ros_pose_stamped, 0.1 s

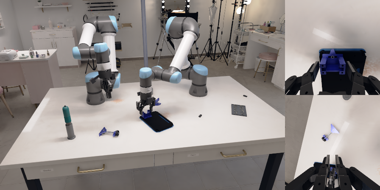R 448 -290 233, 19 7 -98, -89 -40 -20, 15. L 375 -58 53, 0 0 -100, -41 91 0, 67. Camera 1625 -211 785, -89 9 -44, 12 99 -3
right_pose: {position: {x: 0.4476, y: -0.2899, z: 0.2331}, orientation: {x: -0.836, y: 0.540, z: -0.060, w: 0.081}}
right_gripper: {position: 0.0150}
left_pose: {position: {x: 0.3750, y: -0.0578, z: 0.0529}, orientation: {x: 0.207, y: -0.978, z: 0.002, w: 0.001}}
left_gripper: {position: 0.0672}

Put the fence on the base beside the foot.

right_pose: {position: {x: 0.4475, y: -0.2899, z: 0.2332}, orientation: {x: -0.836, y: 0.540, z: -0.060, w: 0.081}}
left_pose: {position: {x: 0.3751, y: -0.0579, z: 0.0719}, orientation: {x: 0.207, y: -0.978, z: 0.001, w: 0.002}}
